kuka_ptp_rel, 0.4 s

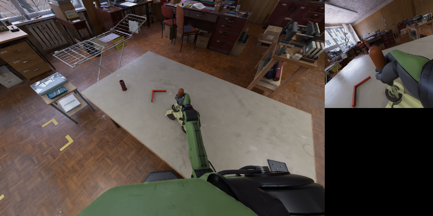R joints 5 2 102 -37 68, 613 -146 926, 67 54 -51, 66 -74 9, 1, tips 15 46 122, 23 62 123, 6 60 124, -10 44 58. Torso joints 742. Base. Head -5 54. Camera 123 -7 1488, 59 -5 -81, -9 -100 0

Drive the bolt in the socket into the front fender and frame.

PTP_REL {A1 -0.05, A2 0.03, A3 -0.69, A4 0.74, A5 0.02}
GRIP(0.0)
